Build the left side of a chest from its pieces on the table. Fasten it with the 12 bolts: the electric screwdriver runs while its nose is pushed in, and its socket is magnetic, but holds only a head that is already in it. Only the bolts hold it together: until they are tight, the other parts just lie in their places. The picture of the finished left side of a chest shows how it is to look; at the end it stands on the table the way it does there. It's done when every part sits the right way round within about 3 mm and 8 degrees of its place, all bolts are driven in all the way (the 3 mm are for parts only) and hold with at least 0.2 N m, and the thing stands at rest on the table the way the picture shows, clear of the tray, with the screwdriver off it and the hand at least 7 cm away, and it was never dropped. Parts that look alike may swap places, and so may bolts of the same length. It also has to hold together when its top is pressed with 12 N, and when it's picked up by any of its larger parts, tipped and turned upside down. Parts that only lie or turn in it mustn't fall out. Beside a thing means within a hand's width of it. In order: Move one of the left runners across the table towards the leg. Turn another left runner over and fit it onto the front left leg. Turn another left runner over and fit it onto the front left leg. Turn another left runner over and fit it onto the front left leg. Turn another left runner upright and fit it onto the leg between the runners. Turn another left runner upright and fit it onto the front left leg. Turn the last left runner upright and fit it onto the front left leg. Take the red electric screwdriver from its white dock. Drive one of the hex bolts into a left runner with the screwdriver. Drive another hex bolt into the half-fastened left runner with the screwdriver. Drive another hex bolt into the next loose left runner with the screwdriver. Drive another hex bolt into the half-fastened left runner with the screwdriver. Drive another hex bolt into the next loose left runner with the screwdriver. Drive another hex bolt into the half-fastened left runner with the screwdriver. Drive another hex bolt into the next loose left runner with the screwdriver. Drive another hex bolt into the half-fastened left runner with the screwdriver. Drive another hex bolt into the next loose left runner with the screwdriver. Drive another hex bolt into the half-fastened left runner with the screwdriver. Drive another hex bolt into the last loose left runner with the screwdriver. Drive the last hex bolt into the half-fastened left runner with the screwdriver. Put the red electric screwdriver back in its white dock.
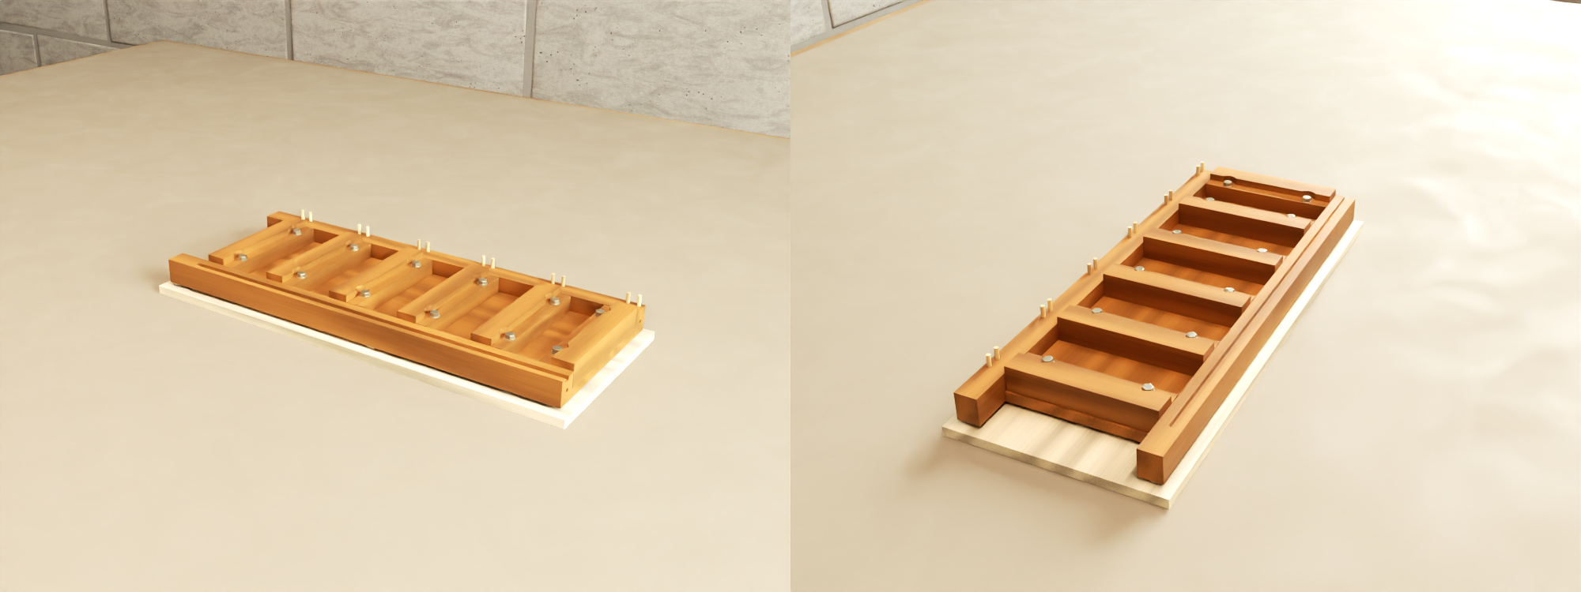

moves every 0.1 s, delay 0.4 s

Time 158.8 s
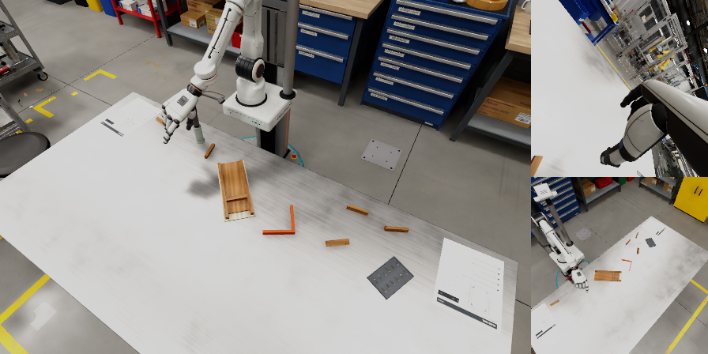C551 R405723490463593499450479416080t521498677i521635678m508562605r486557594l469555585e487610592

R474485525496496501500
R466483536496497500500
R466488540497498500500
R468501542500496499500
R471513541504493499500
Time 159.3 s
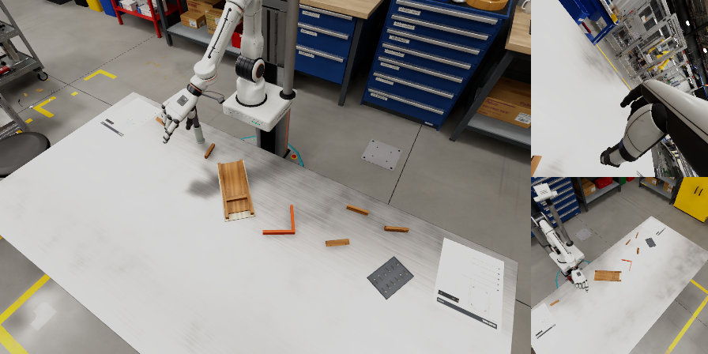C551 R403723491462593498450478416080t521498677i521635678m508562605r486557594l469555585e488610593

R472521539507492500500
R473522538509493500500
R473522540509496500500
R474521540507499499500
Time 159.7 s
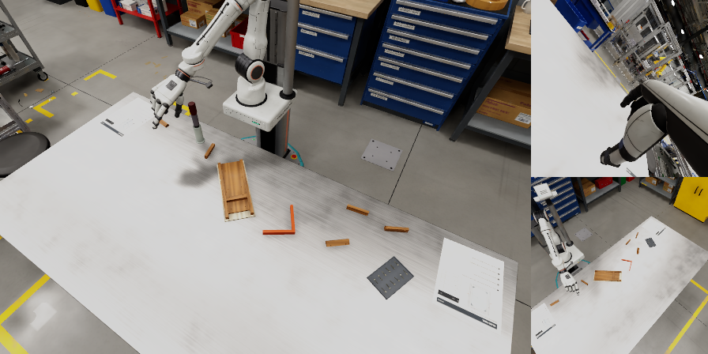C551 R389718508463593491456474414080t521498677i521635678m508562605r486557594l469555585e496611593

R473520539505500498500
R471519539505501498500
R470519539505500499500
R471520540504499500500
